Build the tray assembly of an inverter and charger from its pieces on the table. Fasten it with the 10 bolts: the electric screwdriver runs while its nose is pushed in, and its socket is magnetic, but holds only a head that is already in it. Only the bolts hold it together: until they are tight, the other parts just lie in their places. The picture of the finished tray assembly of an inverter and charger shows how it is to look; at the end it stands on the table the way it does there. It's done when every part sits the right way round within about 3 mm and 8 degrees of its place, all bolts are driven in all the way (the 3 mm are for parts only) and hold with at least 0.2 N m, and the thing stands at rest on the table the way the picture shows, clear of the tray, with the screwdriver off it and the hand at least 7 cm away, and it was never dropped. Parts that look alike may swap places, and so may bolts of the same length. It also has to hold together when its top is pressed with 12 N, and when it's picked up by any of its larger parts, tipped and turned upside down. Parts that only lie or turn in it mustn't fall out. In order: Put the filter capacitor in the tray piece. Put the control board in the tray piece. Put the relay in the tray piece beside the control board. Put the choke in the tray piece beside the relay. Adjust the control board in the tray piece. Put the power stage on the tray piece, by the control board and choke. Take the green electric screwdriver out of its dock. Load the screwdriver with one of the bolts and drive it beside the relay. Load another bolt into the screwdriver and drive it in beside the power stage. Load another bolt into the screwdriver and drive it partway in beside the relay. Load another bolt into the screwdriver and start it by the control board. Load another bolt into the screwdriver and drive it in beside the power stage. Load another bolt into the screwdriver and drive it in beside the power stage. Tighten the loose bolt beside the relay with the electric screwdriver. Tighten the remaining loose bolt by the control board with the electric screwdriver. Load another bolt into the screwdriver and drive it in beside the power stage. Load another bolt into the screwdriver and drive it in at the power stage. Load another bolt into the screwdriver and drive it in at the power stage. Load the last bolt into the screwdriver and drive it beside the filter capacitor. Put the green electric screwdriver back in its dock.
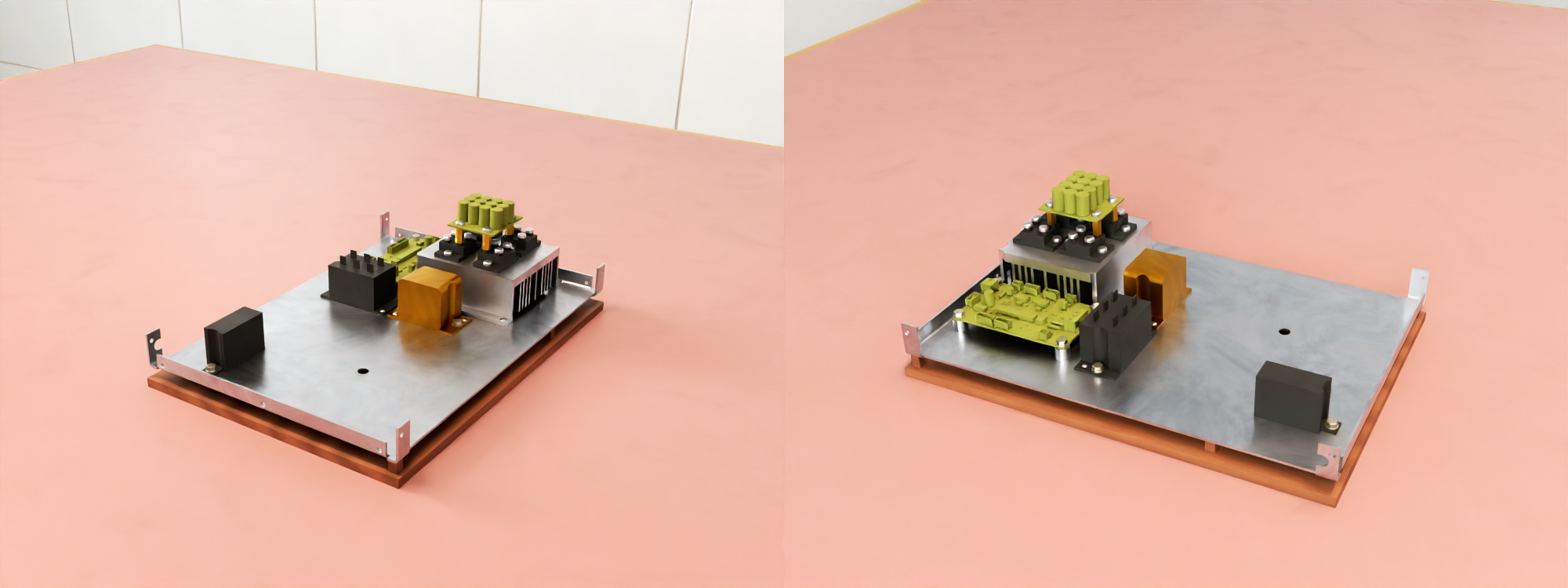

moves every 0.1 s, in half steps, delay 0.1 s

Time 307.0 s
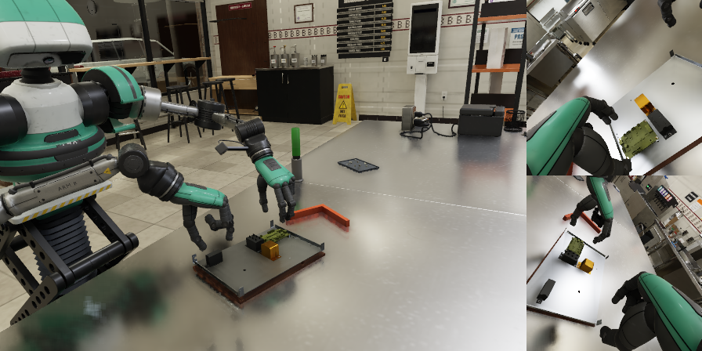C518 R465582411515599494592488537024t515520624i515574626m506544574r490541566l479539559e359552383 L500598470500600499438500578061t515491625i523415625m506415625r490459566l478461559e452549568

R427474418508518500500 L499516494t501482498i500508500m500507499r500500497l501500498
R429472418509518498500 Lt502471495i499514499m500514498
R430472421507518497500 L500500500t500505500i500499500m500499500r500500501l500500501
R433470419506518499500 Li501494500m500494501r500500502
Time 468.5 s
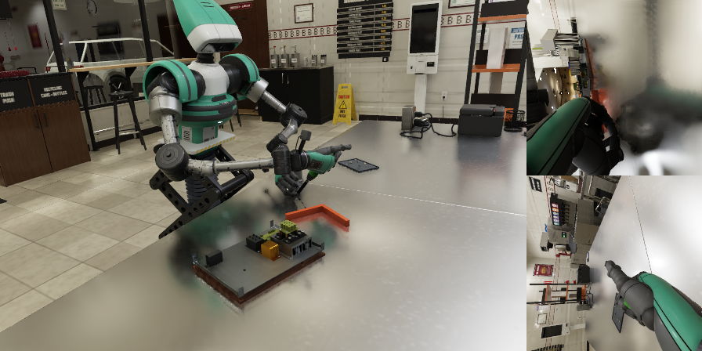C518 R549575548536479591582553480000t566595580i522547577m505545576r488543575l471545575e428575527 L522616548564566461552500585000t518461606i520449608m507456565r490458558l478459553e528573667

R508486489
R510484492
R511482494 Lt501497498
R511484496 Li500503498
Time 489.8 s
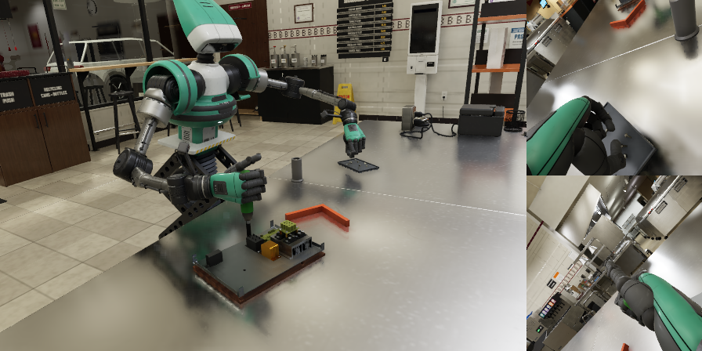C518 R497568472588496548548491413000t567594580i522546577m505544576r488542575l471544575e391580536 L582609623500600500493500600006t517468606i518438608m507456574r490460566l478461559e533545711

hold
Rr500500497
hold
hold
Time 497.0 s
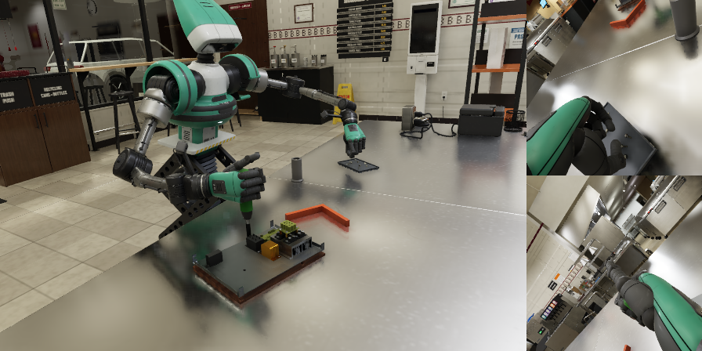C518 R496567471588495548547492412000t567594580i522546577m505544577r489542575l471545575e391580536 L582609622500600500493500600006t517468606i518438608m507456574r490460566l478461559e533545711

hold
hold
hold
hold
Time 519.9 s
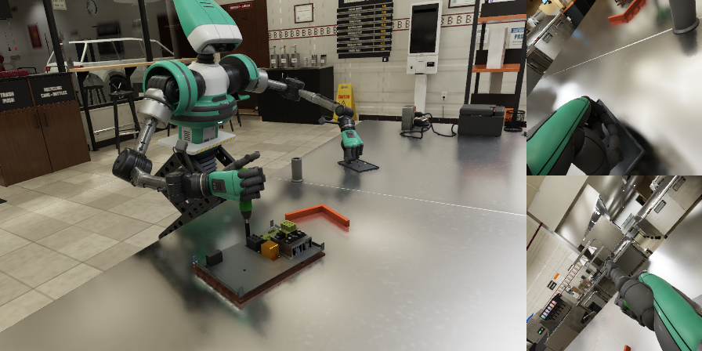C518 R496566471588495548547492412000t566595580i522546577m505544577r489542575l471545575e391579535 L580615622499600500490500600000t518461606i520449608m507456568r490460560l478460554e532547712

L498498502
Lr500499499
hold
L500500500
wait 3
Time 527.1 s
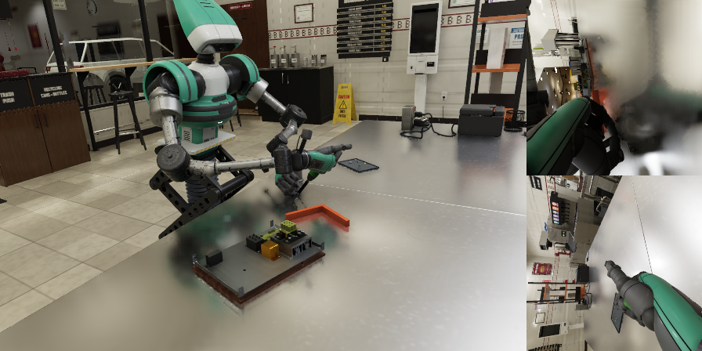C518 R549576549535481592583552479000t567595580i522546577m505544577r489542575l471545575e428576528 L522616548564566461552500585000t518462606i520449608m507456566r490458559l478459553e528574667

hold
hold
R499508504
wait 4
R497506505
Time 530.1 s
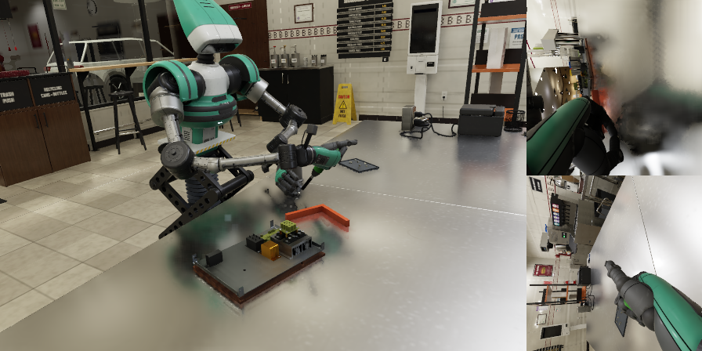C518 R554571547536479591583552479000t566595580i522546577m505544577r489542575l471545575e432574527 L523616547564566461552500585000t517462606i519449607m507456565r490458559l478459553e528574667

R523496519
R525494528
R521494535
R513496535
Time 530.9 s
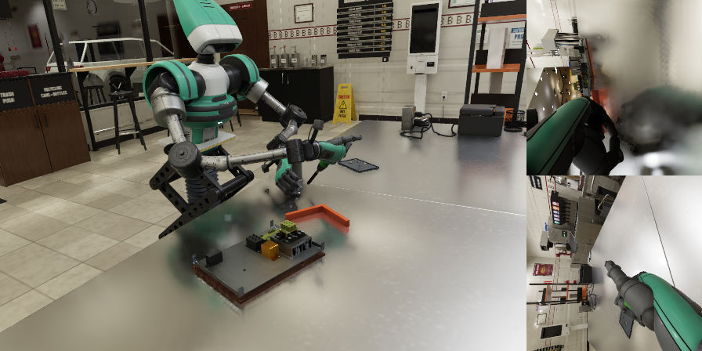C518 R558571557536480591583552479000t566595580i522546577m505544577r489542575l471545575e436575529 L523616547564566461552500585000t518462606i519449607m507456565r490458559l478459553e528574667

hold
R500500500
hold
hold
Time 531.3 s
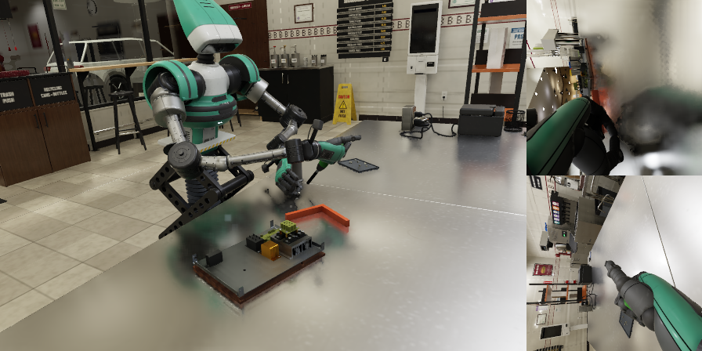C518 R558571557536479591583552479000t566595580i522546577m505544577r489542575l471545575e436575529 L523616547564566461552500585000t518462606i519449607m507456565r490458559l478459553e528574667

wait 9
R496498497
R493498486 L500500500
R485500474e488492489
R479502465
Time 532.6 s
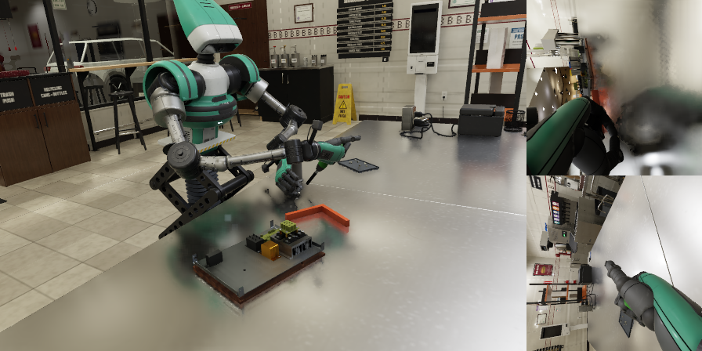C518 R556571554536480591583552479000t566595580i522546577m505544577r489542575l471545575e435574529 L523616547564566461552500585000t518462606i519449607m507456565r490458559l478459553e528574667

R475502460
R475504462
R477504471 Li501502499
R486504487
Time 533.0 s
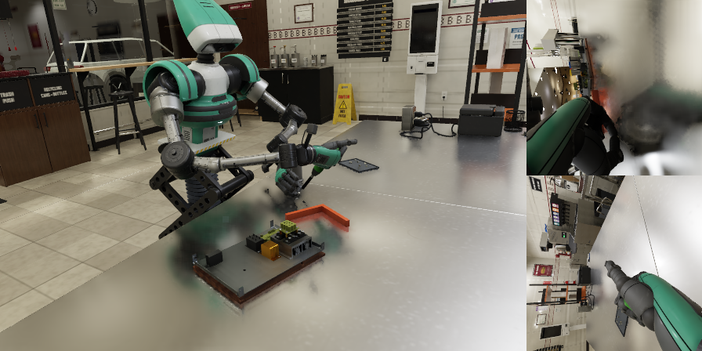C518 R552572547536479591583552479000t566595580i522546577m505544577r489542575l471545575e431574527 L523616547564566461552500585000t518462606i519449607m507456565r490458559l478459553e528573667

R492506498
R495506505
R495506505
R493506503
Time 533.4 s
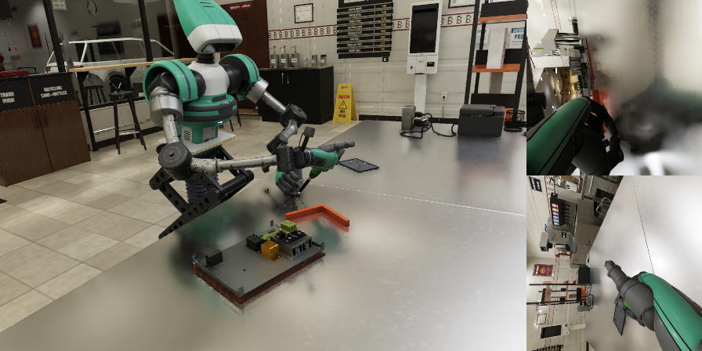C518 R551574547536480591583552479000t566595580i522546577m505544577r489542575l471545575e429575527 L523616547564566461552500585000t518462606i520449608m507456565r490458559l478459553e528573667

R493508505
R492508509
R492508511
R492512511 Lt500496498
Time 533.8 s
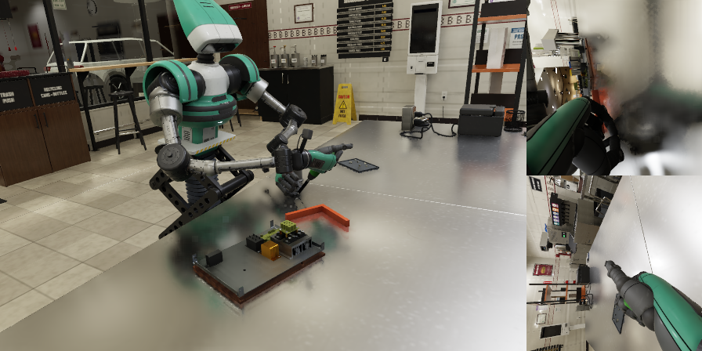C518 R549575548536480591583552479000t566595580i522546577m505544577r489542575l471545575e428575527 L523616547564566461552500585000t519462606i520449608m507456565r490458559l478459553e528573667

R492514511
R494510509 L502500500500500498500
hold
hold
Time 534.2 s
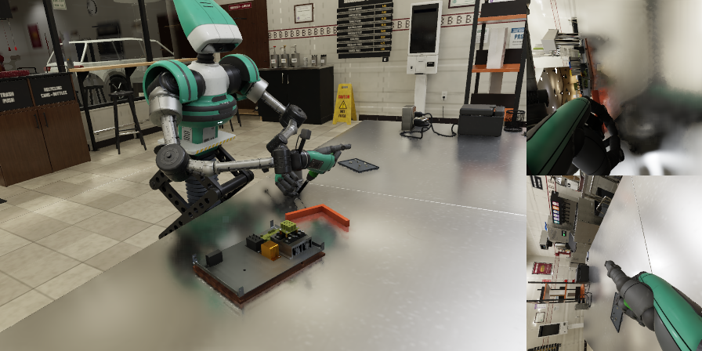C518 R549576549535481592583551479000t567595580i522546577m505544577r489542575l471545575e427576528 L522616548564566461552500585000t519462606i520448608m507456565r490458559l478459553e528573667

R499508504 L502500498
R500510502
hold
hold
R497506504
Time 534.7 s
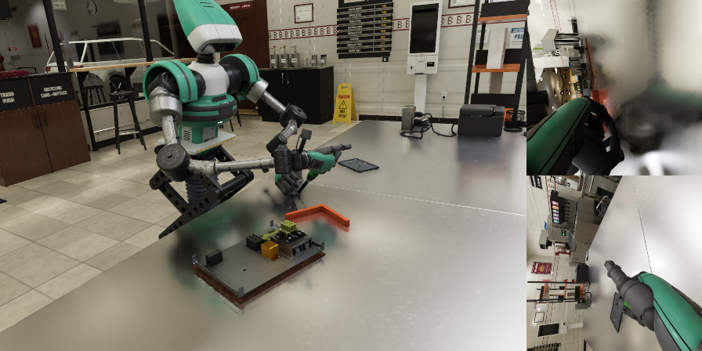C518 R549576549535481592583552479000t567595580i522546577m505544577r489542575l471545575e428576528 L522616548564566461552500585000t519462606i520448608m507456565r490458559l478459553e528574667

R499506504
hold
R497508504
R498504500
R501500496 Li500503498
R506494493
R506492493
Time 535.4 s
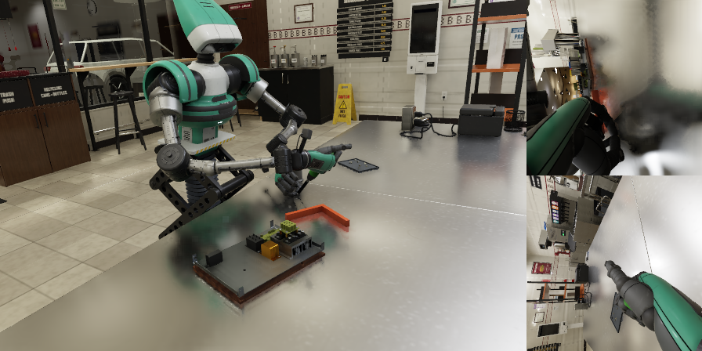C518 R549575549535481592583552479000t567595580i522546577m505544577r489542575l471545575e428575527 L522616548564566461552500585000t518462606i520448608m507456565r490458559l478459553e528574667

R506490491
R508486491
R509482494
R511482496
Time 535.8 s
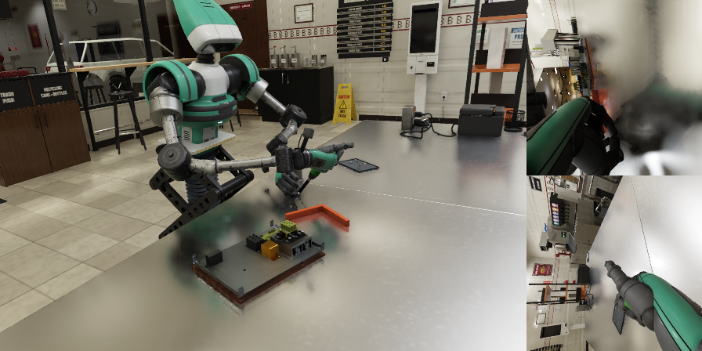C518 R551573547536480591583552479000t566595580i522546577m505544577r489542575l471545575e430574527 L523616547565566461552500585000t518461606i520448607m507456565r490458559l478459553e528573667

R509484496 L500500500
hold
R500496498
hold
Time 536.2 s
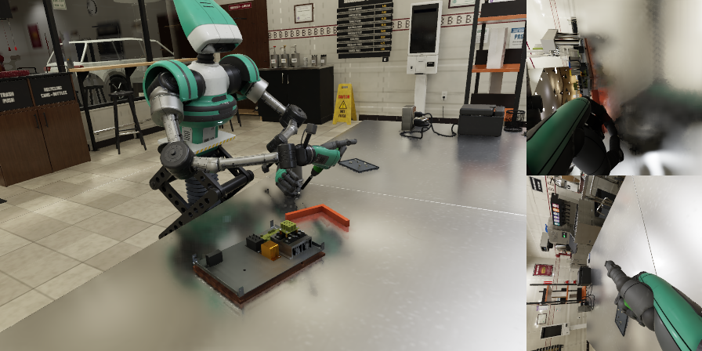C518 R552571546536479591583552479000t566595580i522546577m505544577r489542575l471545575e431574527 L523616547565565461552500585000t518461606i520448607m507456565r490458559l478459553e528573667

R500498500
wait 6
R498498500
R496498501
R496500501
hold
hold
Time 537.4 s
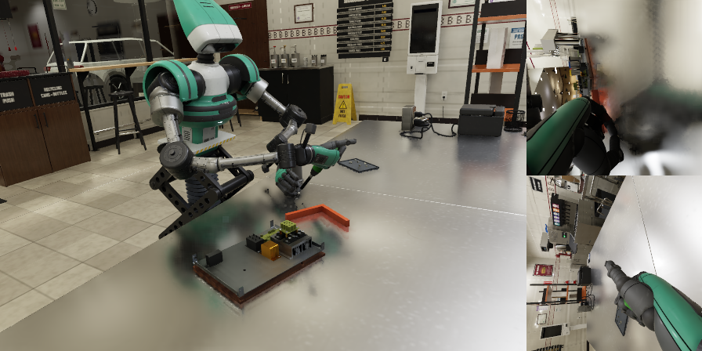C518 R552571546536480591583552479000t566595580i522546577m505544577r489542575l471545575e431574527 L523616547565565461552500585000t518461606i520448607m507456565r490458559l478459553e528573667

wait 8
R498502500
R498506502 L500502500
R498510502
R500510502
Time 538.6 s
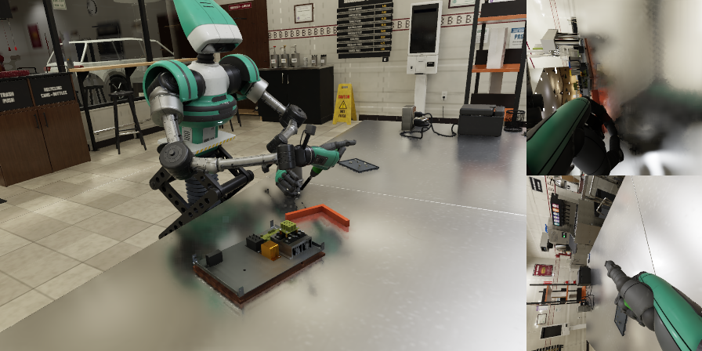C518 R552572547536479591583552479000t566595580i522546577m505544577r489542575l471545575e431574527 L523616547565565461552500585000t518461606i520448607m507456565r490458559l478459553e528573667

R498508502
R497506504
R495506503 L500500502
R493506505e491500496
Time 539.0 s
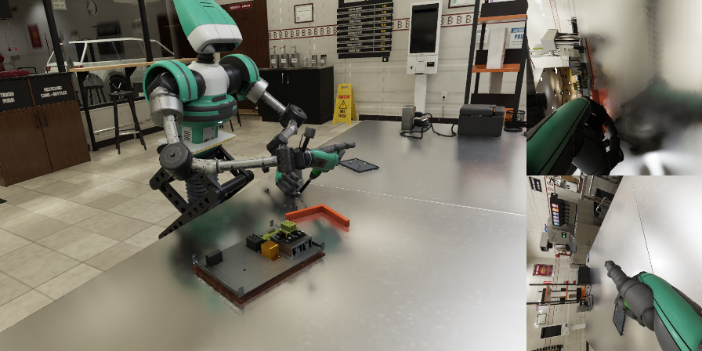C518 R551574547536479591583552479000t566595580i522546577m505544577r489542575l471545575e430575528 L523616547564565461552500585000t518461606i520448607m507456565r490458559l478459553e528573667

R491508506
R490510508
R492510511500500500500
R492514511
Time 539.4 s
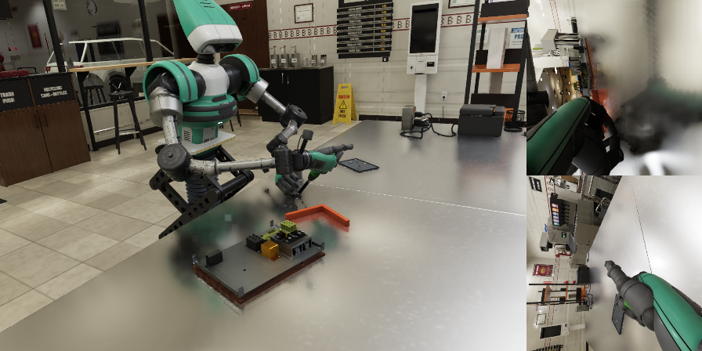C518 R549576548536480591583552479000t566595580i522546577m505544577r489542575l471545575e428576528 L523616548564566461552500585000t518461606i519448607m507456565r490458559l478459553e528574667

R494510509
R496508507
hold
R498510502
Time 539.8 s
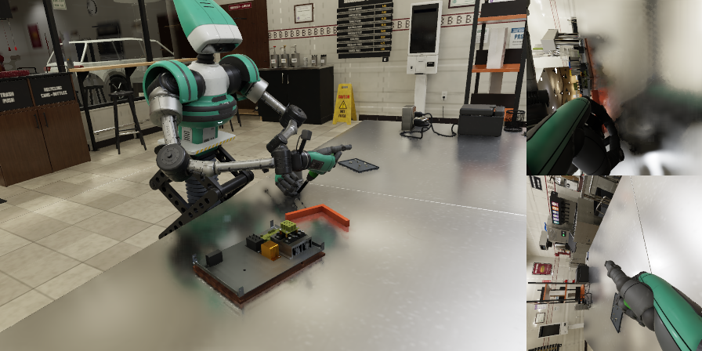C518 R549576549535480592583552479000t567595580i522546577m505544577r489542575l471545575e428576528 L522616548564566461552500585000t518461606i520448607m507456565r490458559l478459553e528574667

L500502498
R496508499 Li500503499
R498506502
R499508504
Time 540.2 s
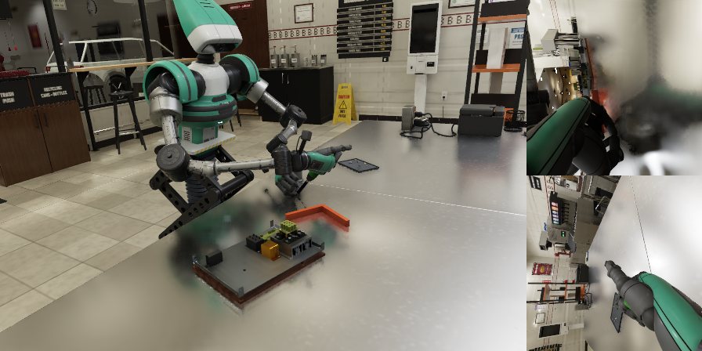C518 R549576549535480591583552479000t567595580i522546577m505544577r489542575l471545575e428576528 L522616548564565461552500585000t518461606i519449607m507456565r490458559l478459553e528574667

R501508504
R502510502
R498508502
R496506501
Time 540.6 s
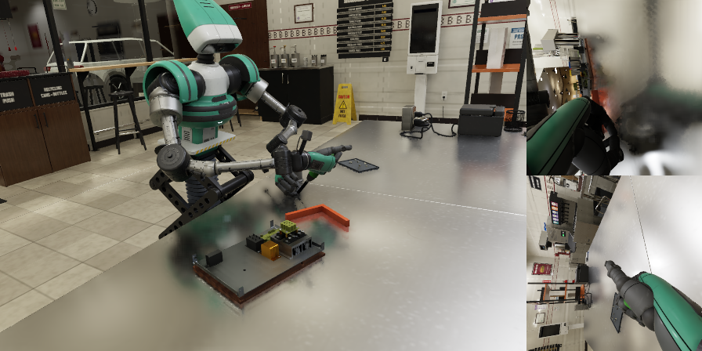C518 R549576549535480591583552479000t567595580i522546577m505544577r489542575l471545575e428576528 L522616548564566461552500585000t518461606i519449607m507456565r490458559l478459553e528574667

R499500496
R504494493
R506492489
R506490489
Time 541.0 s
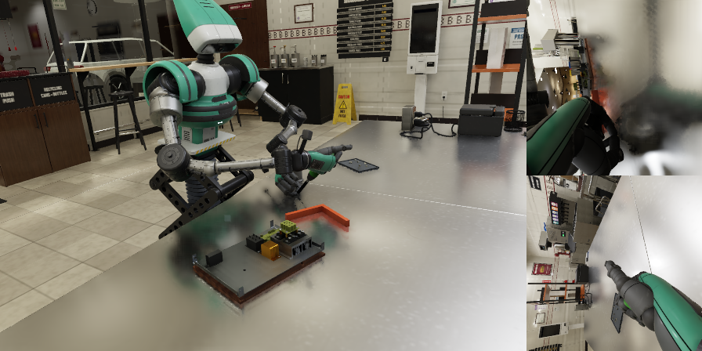C518 R550576548536480591583552479000t566595580i522546577m505544577r489542575l471545575e429576528 L522616548564565461552500585000t518461606i519449607m507456565r490458559l478459553e528574667

R508484491
R509482494 L500502500
R509482494 L500500500
R509484494 L500502500
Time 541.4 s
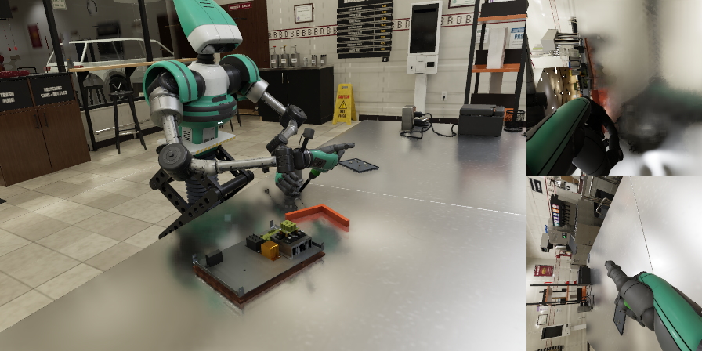C518 R552573546536479591583552479000t566595580i522546577m505544577r489542575l471545575e430575527 L523616547565565461552500585000t518460605i519449607m507456565r490458559l478459553e528574667

R507488495
hold
hold
hold
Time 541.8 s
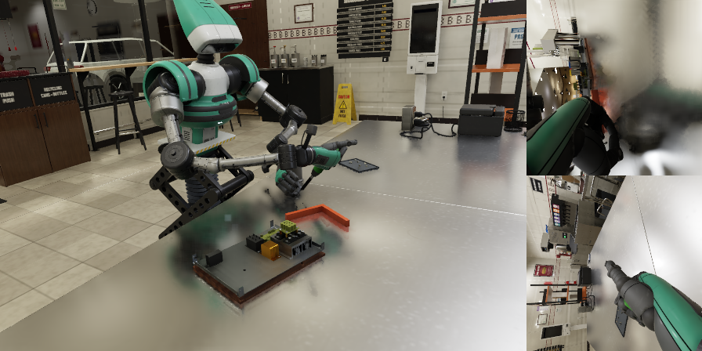C518 R553571546536479591583552479000t566595580i522546577m505544577r489542575l471545575e432574527 L523616547565565461552500585000t518460606i519450607m507456565r490458559l478459553e528574667

hold
hold
hold
hold
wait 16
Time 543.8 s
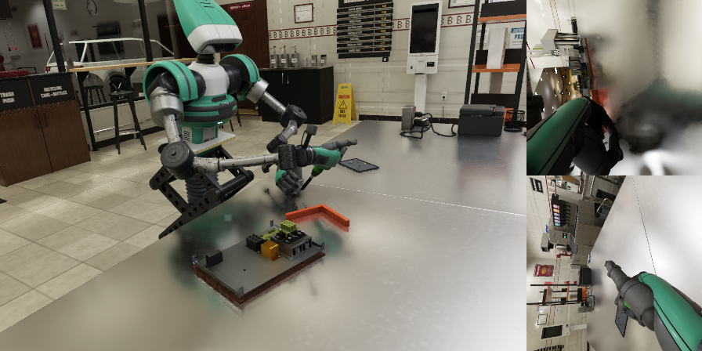C518 R553571546536479591583552479000t566595580i522546577m505544577r489542575l471545575e432574527 L523616547565565461552500585000t518460606i519450607m507456565r490458559l478459553e528574667

hold
hold
hold
hold
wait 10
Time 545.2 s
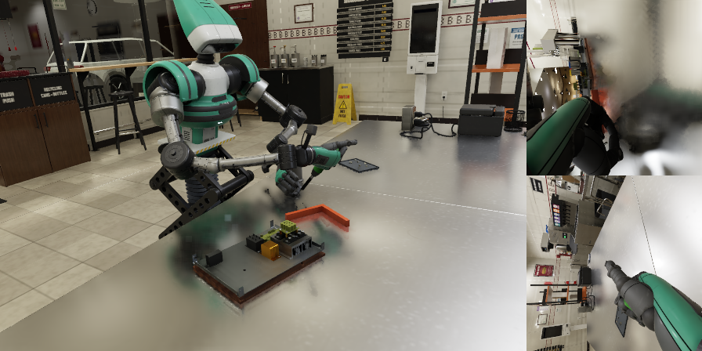C518 R553571546536479591583552479000t566595580i522546577m505544577r489542575l471545575e432574527 L523616547565565461552500585000t518460606i519450607m507456565r490458559l478459553e528574667

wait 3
R500496500 L497496504500500502500t500498499m500500501
R504490499 L497488504t500499500i500499500m500500504r500500502l500500502
R506476493498502500500 L500472508497496505500t500504501i499493501r500501507l500500503
R502460488496504499500 L505454513496490511500t499502501i499494501r500501506l500501503
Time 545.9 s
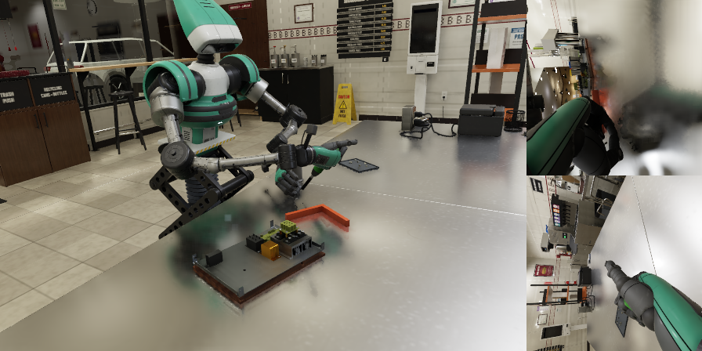C518 R553570545536479591583552479000t566595580i522546577m505544577r489542575l471545575e432573527 L522615548564566461552501585000t518460606i519449607m507456568r490459560l478459554e528573668

R495442476493508496500e487474475 L517438526492482519500t500505501i499493501m499500502r500501505
R485430462491512496500 L534426535489476526500t500501500i500499500m499500502l500500502
R476426446489514494500 L552430547487468534500t500503500i500498500m500500502l500500502
R471434433489514494500 L567438552486462538500m500500502e510484559
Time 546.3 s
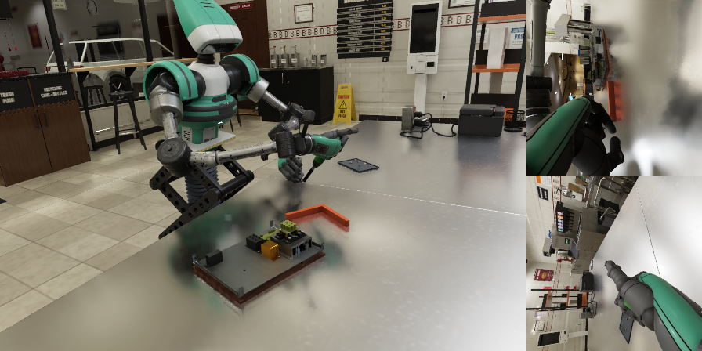C518 R551556537543483589583547470000t566595580i522546577m505544577r489542575l471545575e428568521 L529600555557575465535516592000t518464606i519442608m506456571r490460566l478460558e530571676

R467444422487516491500 L576454558486458538500m500500502l501501502
R462452415486518491500 L577464563487458536500m500500502
R459462412486518491500 L576474566489456536500i500499500m500500502
R457468410487518491500e462480486 L580482567491454535500
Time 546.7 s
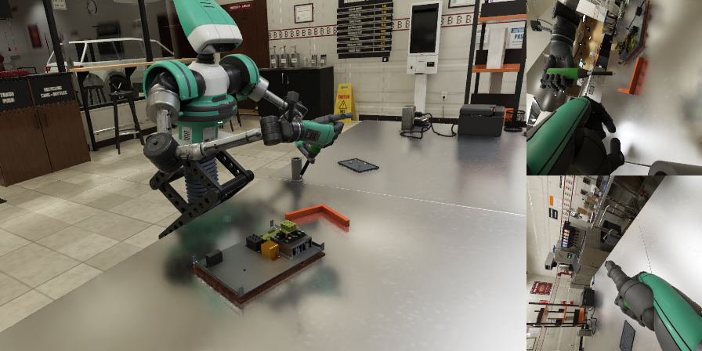C518 R544547520552488584581538455000t566595580i522546577m505544577r489542575l471545575e420563517 L544593569544585473499531595002t517466606i518441608m506457573r490460566l479461560e530568689

R457472408487518491500 L584492568495454534500
R457474408486518491500 L586498568496452532500t500501500
R459480410486518491500 L584502568498452532500e499484535
R459482408487518491500 L584504568500450531500
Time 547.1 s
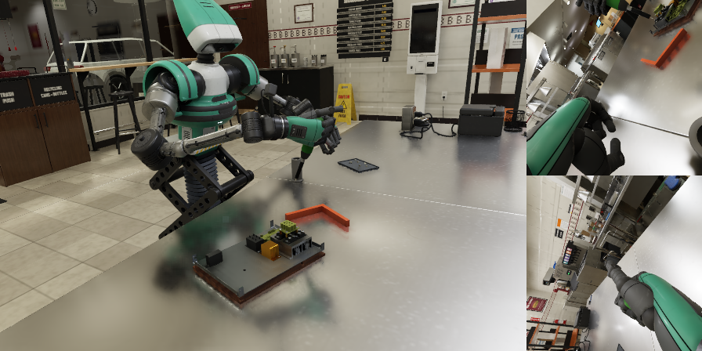C518 R536542500562492578576528442000t566595580i522546577m505544577r489542575l471545575e414561515 L561592583530594482460530587003t517466606i518440608m506456574r490460566l479461560e529566698

R460486406487518491500 L585506566500450529500
R460490404486518491500 L581516565503448527500
R460494406486518491500e496496497 L577528563505448527500
R459498408486518491500 L574540560507448526500
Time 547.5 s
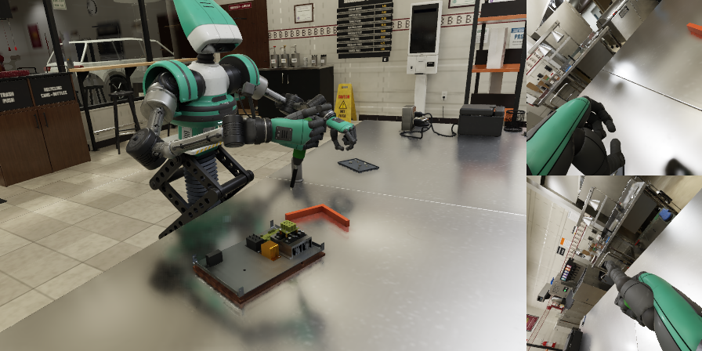C518 R529540480571494570570516430000t566595580i522546577m505544577r489542575l471545575e413560515 L577596598515598491427517566003t517466606i518440608m506456574r490460566l479461560e529564700

R459506408486520491500 L563550552510452522500
R459512408486520491500 L547556542509458518500e502506480
R459524410486520491500 L531550529507468514500
R457534418484522491500 L517536518507478507500
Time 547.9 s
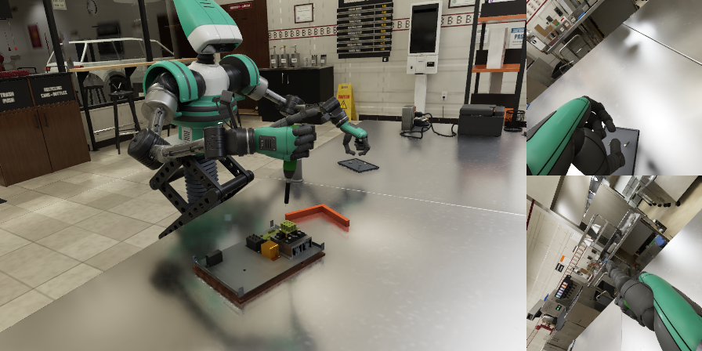C518 R521543460580495560560504420000t566595580i522546577m505544577r489542575l471545575e415561515 L587607607501600498409502541003t517466606i518440608m506456574r490460566l479461560e530566697

R463544431486520491500 L507520507504488503500
R470546447487518491500
R482540466491514494500
R489530482493510496500 L500498500
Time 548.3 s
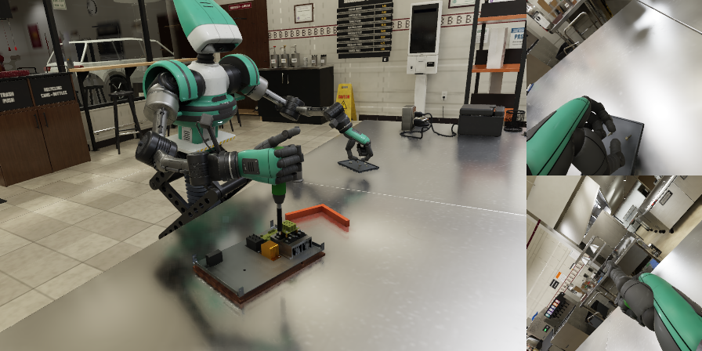C518 R515551448586494550550494414000t566595580i522546577m505544577r489542575l471545575e419564517 L588609608500600500407500536003t517466606i518440608m506456574r490460566l479461560e529567696

R495516493
R498506498
hold
hold
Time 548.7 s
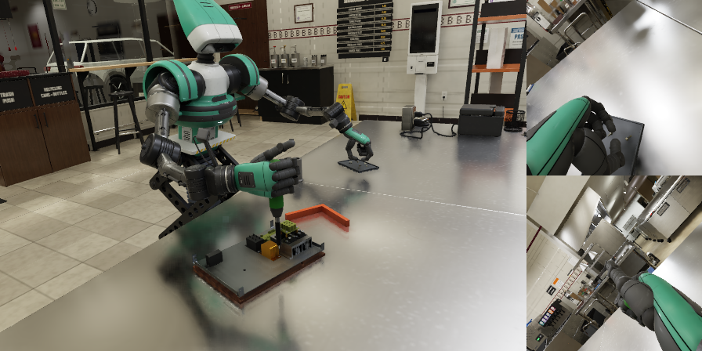C518 R514555446588494548547491412000t566595580i522546577m505544577r489542575l471545575e420564518 L588609608500600500407500536003t517466606i518440608m506456574r490460566l479461560e529567695

R500498502
hold
hold
hold
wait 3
